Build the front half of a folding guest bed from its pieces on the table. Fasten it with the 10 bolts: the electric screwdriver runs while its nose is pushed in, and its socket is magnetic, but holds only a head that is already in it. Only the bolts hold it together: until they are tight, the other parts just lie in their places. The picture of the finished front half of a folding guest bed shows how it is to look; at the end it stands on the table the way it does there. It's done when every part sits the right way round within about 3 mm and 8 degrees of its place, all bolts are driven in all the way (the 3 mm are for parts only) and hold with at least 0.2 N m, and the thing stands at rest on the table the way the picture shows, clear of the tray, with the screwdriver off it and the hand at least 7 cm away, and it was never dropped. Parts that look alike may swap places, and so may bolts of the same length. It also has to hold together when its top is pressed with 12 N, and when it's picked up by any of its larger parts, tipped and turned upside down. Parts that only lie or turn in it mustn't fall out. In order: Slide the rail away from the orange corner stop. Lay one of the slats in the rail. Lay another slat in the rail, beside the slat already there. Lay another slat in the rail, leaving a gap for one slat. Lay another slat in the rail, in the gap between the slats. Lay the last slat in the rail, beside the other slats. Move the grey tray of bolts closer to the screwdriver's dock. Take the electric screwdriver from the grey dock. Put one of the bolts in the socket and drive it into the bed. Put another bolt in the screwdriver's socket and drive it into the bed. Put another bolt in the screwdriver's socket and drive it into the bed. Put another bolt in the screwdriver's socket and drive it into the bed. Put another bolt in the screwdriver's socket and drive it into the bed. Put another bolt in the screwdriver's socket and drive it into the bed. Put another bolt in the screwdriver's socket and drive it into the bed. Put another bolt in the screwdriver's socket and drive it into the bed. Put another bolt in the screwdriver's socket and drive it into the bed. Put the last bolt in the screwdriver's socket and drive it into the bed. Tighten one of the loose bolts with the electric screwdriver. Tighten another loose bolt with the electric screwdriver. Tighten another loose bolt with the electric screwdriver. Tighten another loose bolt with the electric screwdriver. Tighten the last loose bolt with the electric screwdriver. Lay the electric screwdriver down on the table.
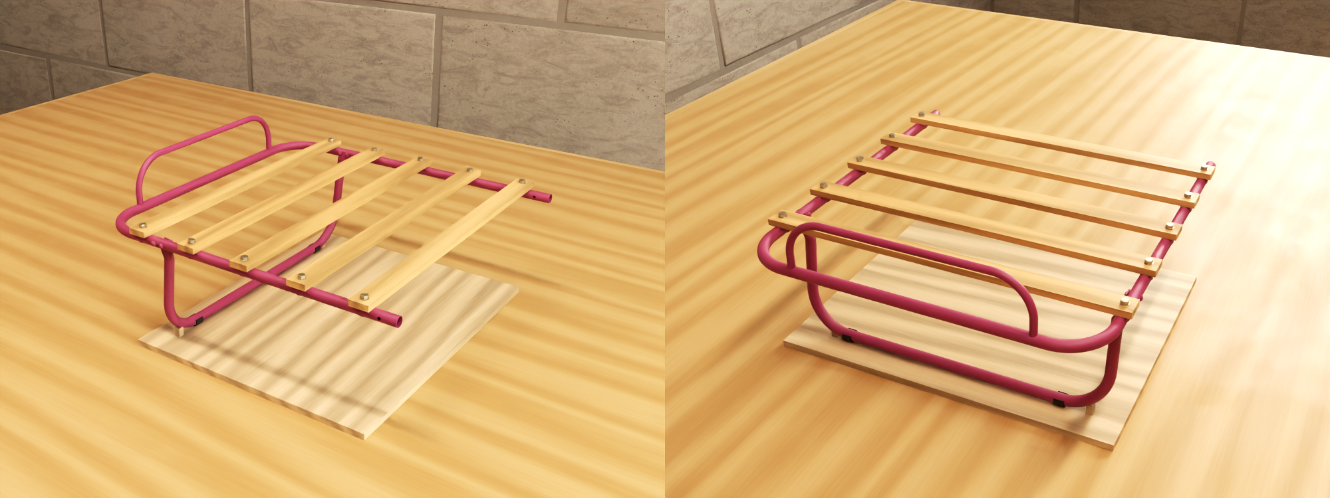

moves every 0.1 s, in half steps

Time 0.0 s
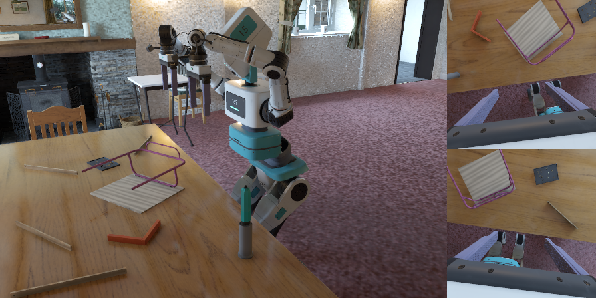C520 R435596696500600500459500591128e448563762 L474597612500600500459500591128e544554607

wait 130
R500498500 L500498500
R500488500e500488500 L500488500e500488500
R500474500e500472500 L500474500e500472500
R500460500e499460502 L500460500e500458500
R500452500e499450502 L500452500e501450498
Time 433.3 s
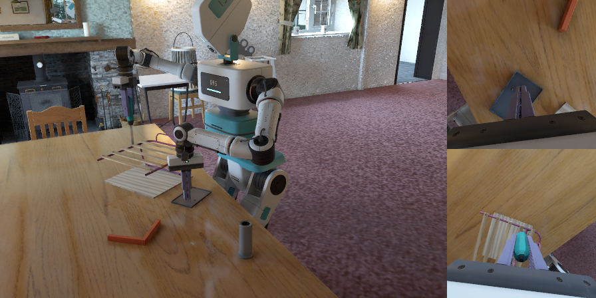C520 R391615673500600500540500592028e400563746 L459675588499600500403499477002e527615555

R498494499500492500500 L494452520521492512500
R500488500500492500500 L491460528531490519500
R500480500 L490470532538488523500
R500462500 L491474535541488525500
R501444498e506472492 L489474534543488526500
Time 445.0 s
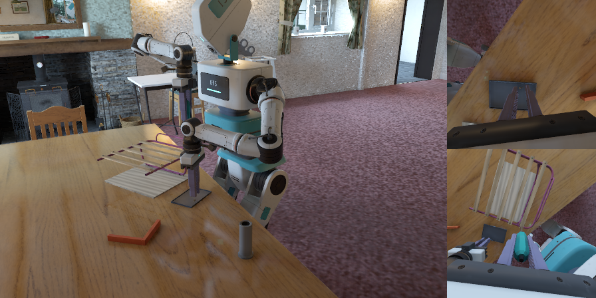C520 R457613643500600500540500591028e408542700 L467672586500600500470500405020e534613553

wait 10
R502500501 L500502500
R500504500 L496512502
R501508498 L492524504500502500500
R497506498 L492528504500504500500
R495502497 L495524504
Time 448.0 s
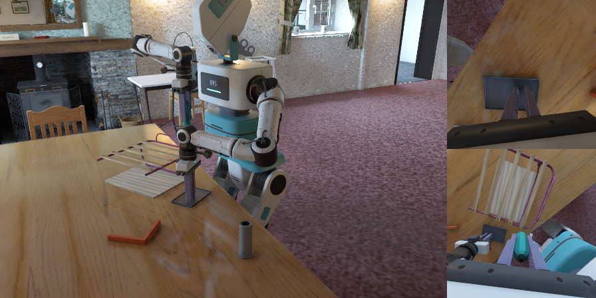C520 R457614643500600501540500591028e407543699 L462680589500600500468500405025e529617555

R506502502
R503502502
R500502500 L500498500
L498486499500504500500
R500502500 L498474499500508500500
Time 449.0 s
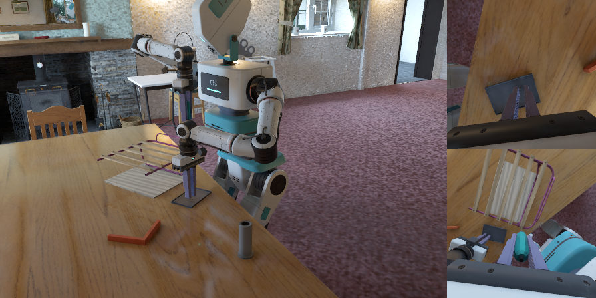C520 R458614643499600500540500592028e407542699 L462675587500600500433500426014e529613553

L500496493500558500500
L502496494500558500500
L502494494500560500496
L500494493500560500500
L500496493500558500500
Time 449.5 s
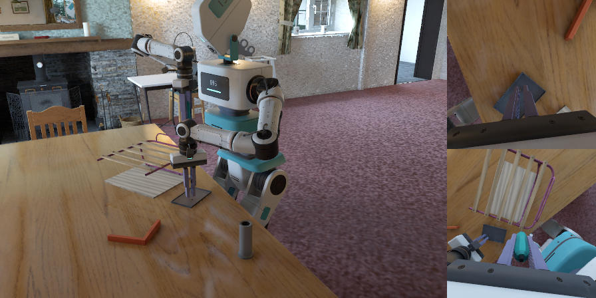C520 R458614643499600500540500592028e407542699 L463673586500600500403500474010e530609552

L500496493500552500500
L502496494500544500500
L501498496500532500500
L499498497500520500500
hold
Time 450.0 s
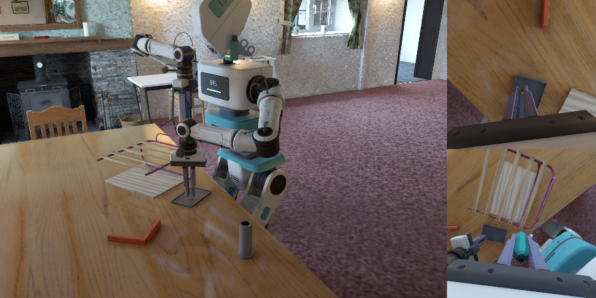C520 R458614643499600500540500592028e407542699 L463672584500600500401500511010e530607551

L500500500500502500500
hold
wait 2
R500504500
R500508500
R501510498
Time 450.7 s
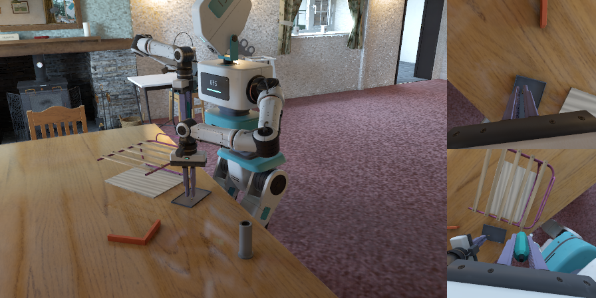C520 R457615643499600500540500592028e407543699 L463672584500600500401500512010e530607551

R501510498
hold
R500506500
hold
hold
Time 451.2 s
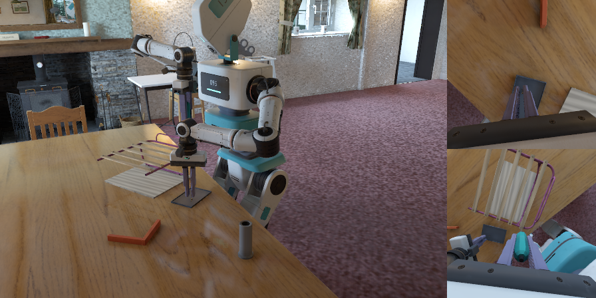C520 R457615643499600500540500591028e407543698 L463672585500600500401500512010e530607551

R500506500
hold
hold
hold
hold
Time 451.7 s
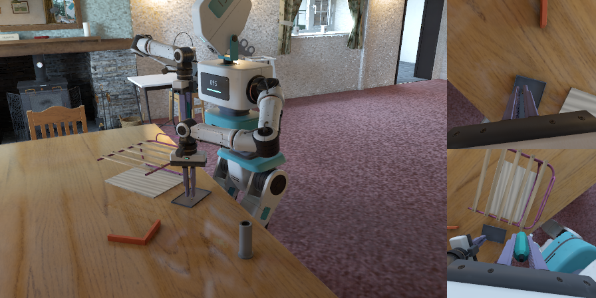C520 R457615643499600500540500592028e407543699 L463672585500600500401500512010e530607551

R500500500
R500498500
R500500500
hold
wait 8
L499504502
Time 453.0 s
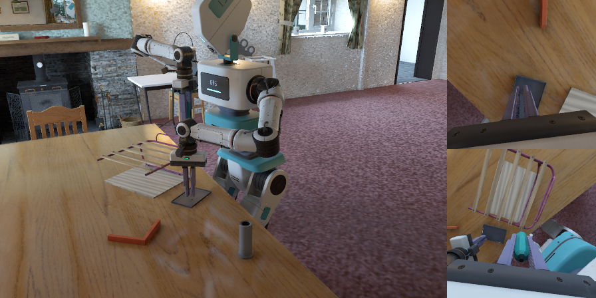C520 R457614643499600500540500592028e407543699 L463672584500600500401500512010e530607551

L501516506500502500500
L502526508500504500500
L502526508500504500500
L501524506
L499520504
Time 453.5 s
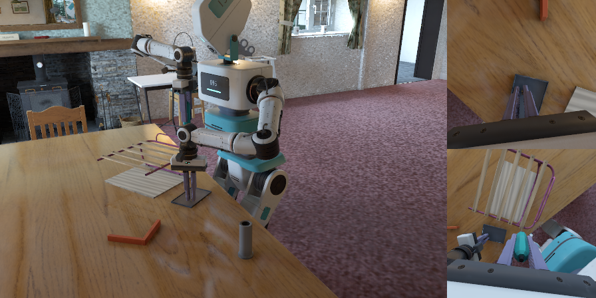C520 R457614643499600500540500592028e407543699 L463678586500600500401500514010e530610552

L499514502
hold
L500502500
L500502500500500500490
hold
hold
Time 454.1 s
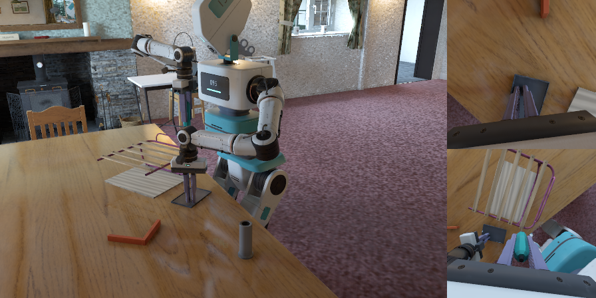C520 R457614643499600500540500592028e407543699 L463680586500600500401500514002e530610552

hold
hold
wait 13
R500500500 L500492500
L500474500
R500498500500498500500 L497458505505496503500
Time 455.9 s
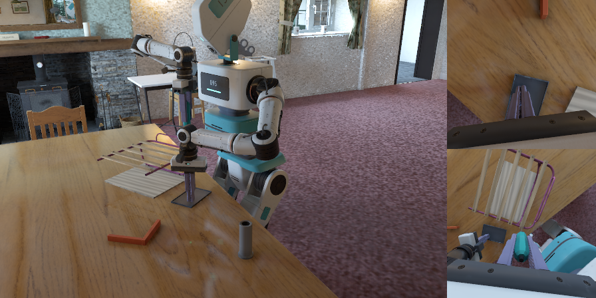C520 R457614643499600500540500592028e407543699 L463677587500600500401500514002e530610552

R500494500500494500500 L493452514517490511500
R500490500500492500500 L491456523529482517500
R500484500 L487468530537478520500
R500472500 L485476533540476523500
R497450501e511478512 L484478535543476522500
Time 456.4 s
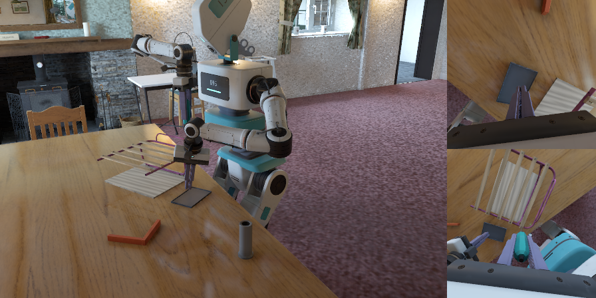C520 R457611643499600500537500593028e407542699 L460667593482595525402483495002e542608550

R496442485 L485474536544476520500
R489460452500502500500 L486472534545478519500
R485480419500504500500 L488472533546480517500
R481484403500504500500 L486472532550480515500
R480484404500504500500 L488470533550482515500
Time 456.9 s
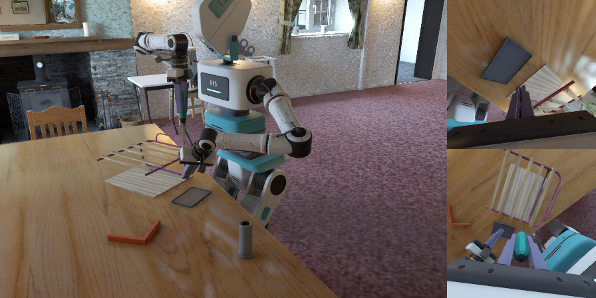C520 R454601628500600501539499592028e413540690 L456659603459572556410476465002e558609552

R481488414497504501500e530500445 L489470531550484512500
R485500437 L489468531551484510500
R491516467 L490468529551486510500
R498522489 L491470528549490509500
L490470525545492509500
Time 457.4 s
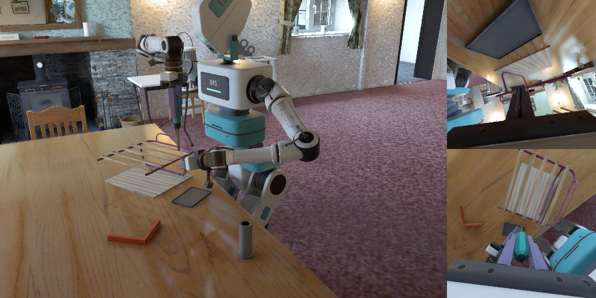C520 R451603614500600500540500592028e417542681 L453650611444535576418490444002e565614557

L493476522537494506500
L495484514527498504500
L496490509515500503500
L498496503506500502500
hold
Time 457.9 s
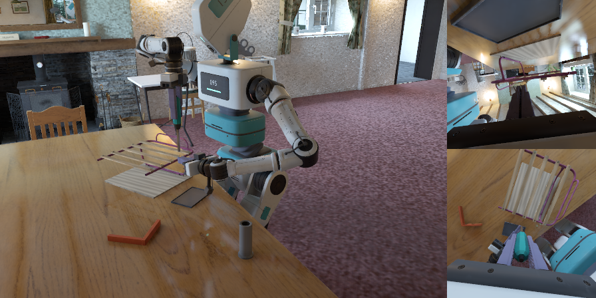C520 R451603614500600500540500592028e417542681 L451646614441516580419500441002e565621560

L502500501
R500500500
hold
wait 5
R503502499
R506512499
